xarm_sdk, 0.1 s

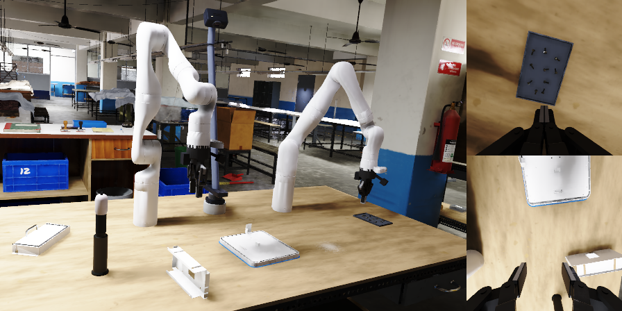R 353 -249 218, 3 0 -100, 100 -5 3, 54. L 252 652 92, 0 -1 -100, 34 -94 1, 0. Camera 1456 -725 551, -86 47 -18, 47 88 8
right.set_servo_cartesian([352.9, -248.8, 217.7, 178.2, 0.2, 87.2])
right.set_gripper_position(536)
left.set_servo_cartesian([251.9, 651.6, 91.5, 179.6, 0.1, 19.7])
left.set_gripper_position(0)

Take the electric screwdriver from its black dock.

right.set_servo_cartesian([362.9, -297.8, 226.1, 178.5, 0.4, 85.8])
right.set_gripper_position(566)
left.set_servo_cartesian([251.7, 651.6, 91.7, 179.6, 0.1, 19.7])
